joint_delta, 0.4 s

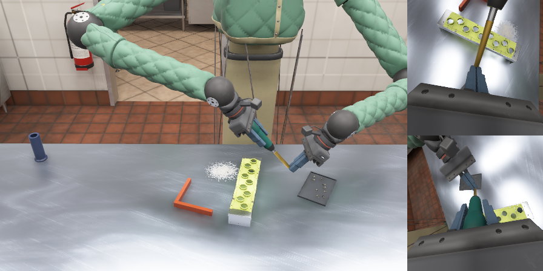R joints 69 48 -90 112 -87 44 -15, 681 -56 235, 1 65 -76, 94 -27 -23, 34. L joints 32 37 -52 104 72 -67 136, 681 55 119, 0 -61 -79, -100 0 0, 1. Torso joints 847. Base. Camera 1618 -223 877, -83 -1 -56, -1 100 0

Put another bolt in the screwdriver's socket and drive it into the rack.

R487502514502494501139466 L500500501501503501499499 T499 B500500500
